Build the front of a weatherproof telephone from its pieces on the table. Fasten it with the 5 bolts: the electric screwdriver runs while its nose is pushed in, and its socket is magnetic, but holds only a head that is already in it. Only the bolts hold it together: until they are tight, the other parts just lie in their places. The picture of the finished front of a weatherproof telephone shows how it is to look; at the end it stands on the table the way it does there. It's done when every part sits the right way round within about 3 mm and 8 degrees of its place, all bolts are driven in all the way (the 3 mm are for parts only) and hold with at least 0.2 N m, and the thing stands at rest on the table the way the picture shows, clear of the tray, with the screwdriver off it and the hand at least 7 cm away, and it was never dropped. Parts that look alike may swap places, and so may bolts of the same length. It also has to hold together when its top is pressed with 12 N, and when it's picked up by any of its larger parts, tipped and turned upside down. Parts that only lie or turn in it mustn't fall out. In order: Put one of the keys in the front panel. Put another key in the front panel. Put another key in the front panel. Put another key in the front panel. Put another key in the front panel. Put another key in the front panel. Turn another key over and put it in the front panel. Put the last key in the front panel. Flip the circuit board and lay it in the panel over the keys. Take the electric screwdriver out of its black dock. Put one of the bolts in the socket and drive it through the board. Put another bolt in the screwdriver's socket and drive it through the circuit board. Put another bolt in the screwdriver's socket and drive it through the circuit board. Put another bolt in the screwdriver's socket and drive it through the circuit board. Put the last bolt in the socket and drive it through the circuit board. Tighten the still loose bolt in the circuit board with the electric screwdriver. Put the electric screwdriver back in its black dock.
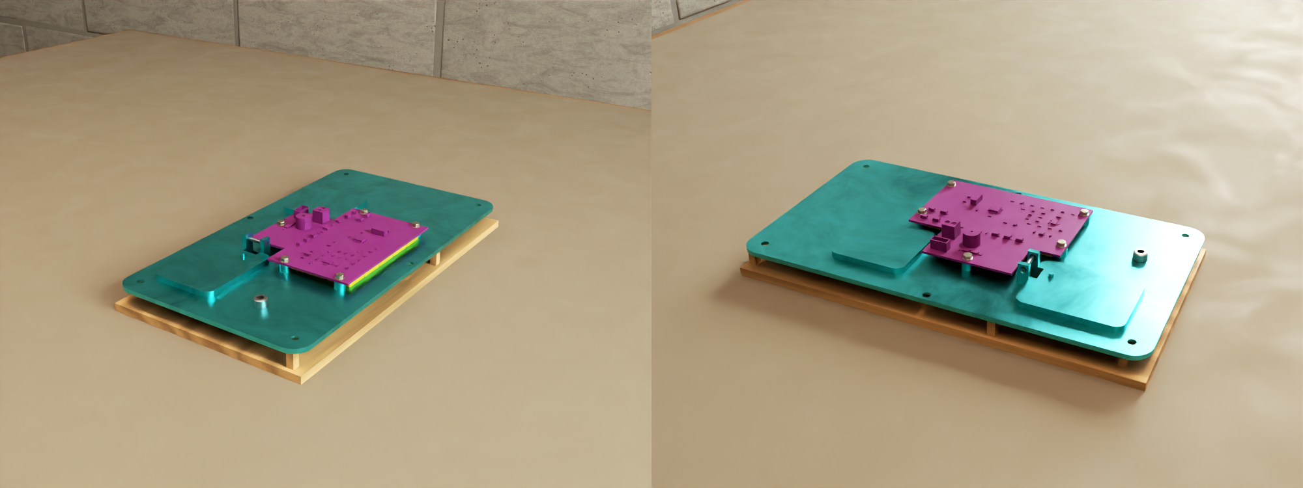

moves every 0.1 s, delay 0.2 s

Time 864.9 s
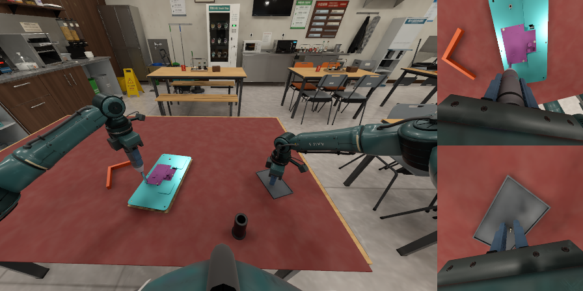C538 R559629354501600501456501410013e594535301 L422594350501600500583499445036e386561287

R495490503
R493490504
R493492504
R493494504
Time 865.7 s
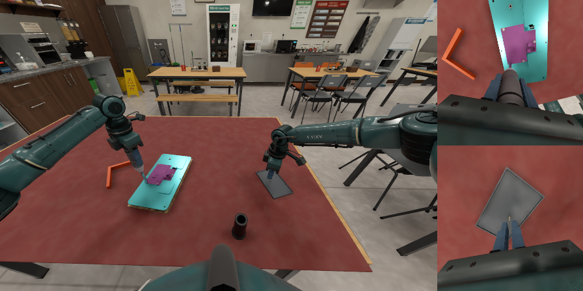C538 R555623356501600501456501410009e592532302 L422594350501600500583499445036e386561287

hold
hold
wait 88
R499501501500501501500
R500502501501503501500
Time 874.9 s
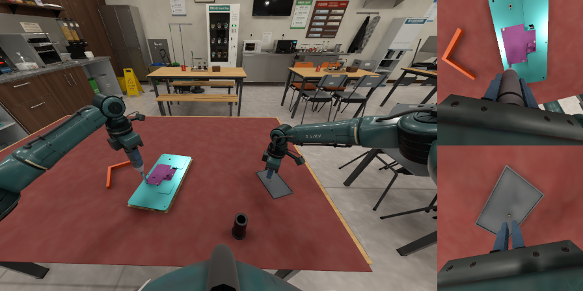C538 R554623356501600501456501410009e591532302 L422594350501600500583499445036e386561287

R500504501502507502500
R500505501502511504500
R500506501503513505500
R500506502503513505500
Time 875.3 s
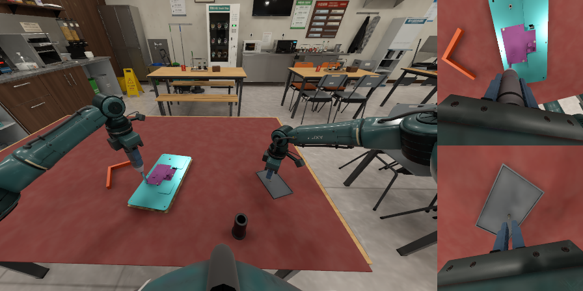C538 R554624357498600503449501414009e592533302 L422594350501600500583499445036e386561287

R500507501503512504500
R500508501503510504500
R500508501502506503500
R501508501500503501500
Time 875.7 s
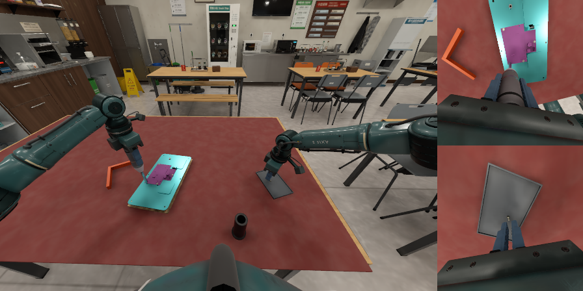C538 R554627357492599509434501425009e595534300 L422594350501600500583499445036e386561287

R501507501
R500505501
R500503500
hold
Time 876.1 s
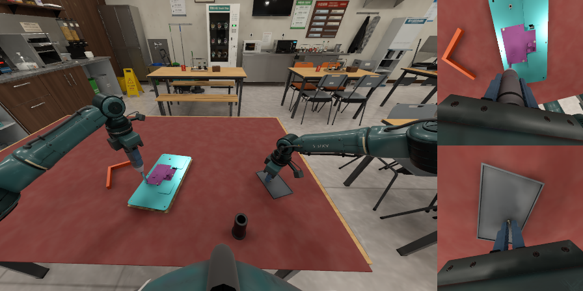C538 R555630357491599510430500428009e596536300 L422594350501600500583499445036e386561287

hold
R500501501500500500491
hold
hold
hold
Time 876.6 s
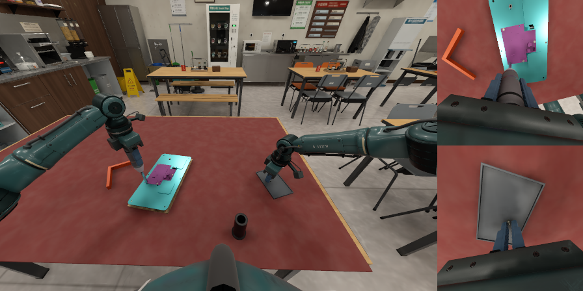C538 R555630357491599510430501428009e596536300 L422594350501600500583499445036e386561287

hold
hold
hold
hold
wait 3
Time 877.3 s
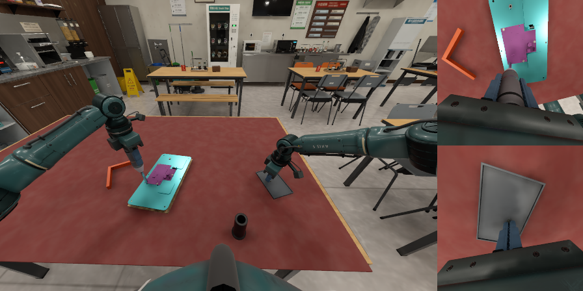C538 R555630357491599510430501428002e596536300 L422594350501600500583499445036e386561287

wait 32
R499500500 L500506500
R499498500 L500505500
R500494500 L500503500e497495499
R499491500500499499500 L500501500
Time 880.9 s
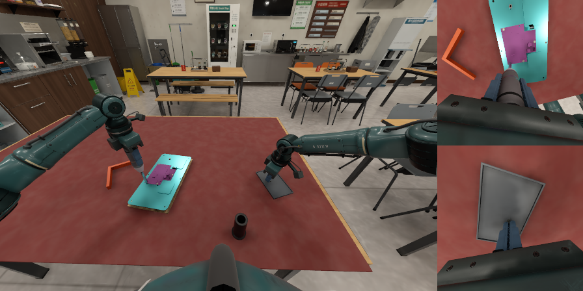C538 R554630357491599510430501428002e596536300 L422594350501600500583499445036e386560287

R497488500500496498500 L500498500e497493499
R496486499500492496500 L500497500
R494485497500488493500 L500494500e497492500
R492484495499484491500e488485505 L500491500
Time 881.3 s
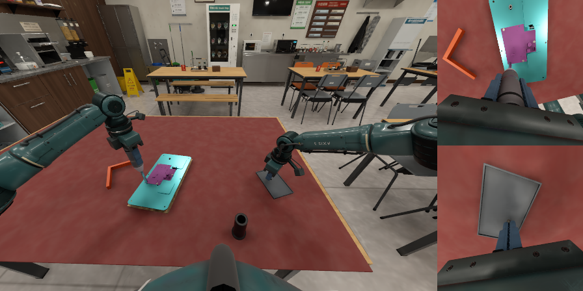C538 R554626357492599510432502426002e596533299 L422593349500600500583499445036e386558287

R490484493499480489500 L502488500
R489484493499477488500 L506490501499500499500e501491504
R488485494499475487500e484492506 L511491502498500497500
R488485494499475487500 L515491502498500496500e505493507
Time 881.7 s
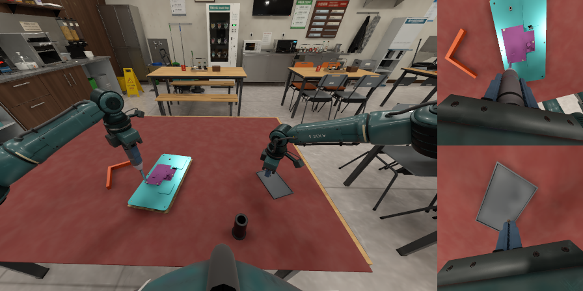C538 R551619355503600508453509412002e592527301 L422590349501600500583499445036e385555287

R487487494499476487500 L521491501498500496500e507492509
R486490494499476486500 L526492502497500495500e510491511
R485493494499475486500e481496506 L529492503497500494500
R483496493499475487500e486505506 L528492503496499494500e513497512
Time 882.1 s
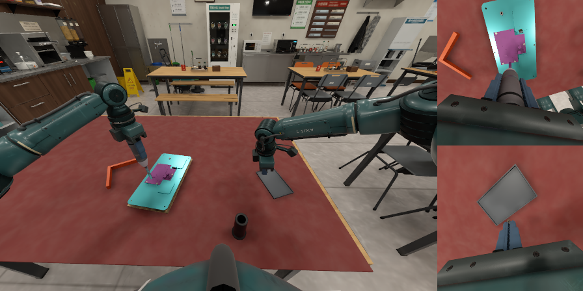C538 R545612352519598511491513401002e584522303 L429586350506600496583493445036e387551291

R483498493499476487500 L528492502496500494500
R482498493499476487500 L528491502497500493500
R481498493499475487500 L528492501497500493500e512495510
R481498492499475487500 L529492502496500494500e512490510
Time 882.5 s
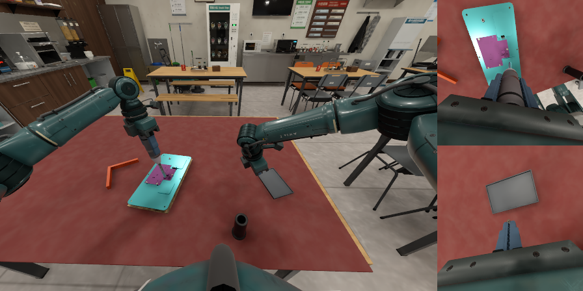C538 R538610349534592520531509405002e576522306 L442583351515598490582482446036e393549296

R481499493500476487500 L529491502496500494500
R480499494500476487500 L529491502496500494500
R479499494499475487500 L529492502497500493500
R480500493499475487500 L530493501497500493500
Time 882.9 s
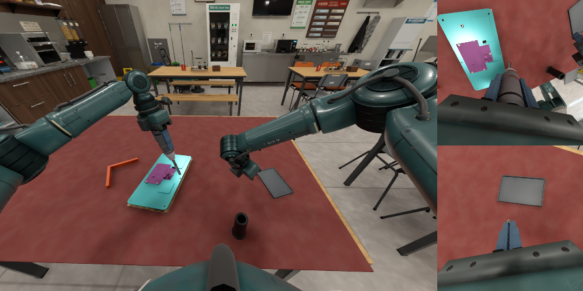C538 R529608346542584533565498424002e565519308 L455579352524596485580471447036e400546301

R480500493499476487500 L530492502496500494500
R480500493499476487500 L529491502496500494500
R479501494499476487500 L528492502497500494500
R478501494499476488500e484505501 L528492502497500494500
